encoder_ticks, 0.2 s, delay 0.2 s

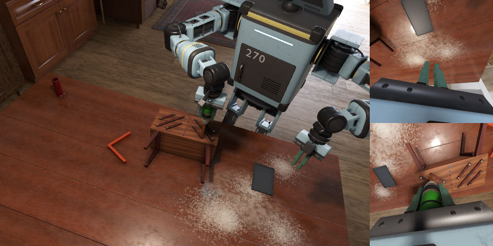R joints 94 19 -84 90 -94 95 51, 460 -52 289, -1 -1 -100, 35 -94 1, 37. L joints 104 74 -104 126 -109 67 -133, 406 329 252, 34 -5 -94, 17 98 1, 12. Torso joints 512. Base. Camera 1142 270 1019, -59 -36 -73, -60 79 9
3123,2259,1096,3070,980,3133,2625,37,3226,2889,860,3487,803,2810,532,12,512,0,0,2048

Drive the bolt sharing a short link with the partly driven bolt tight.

3119,2260,1094,3072,977,3129,2625,0,3228,2889,861,3487,803,2810,532,12,512,0,0,2048
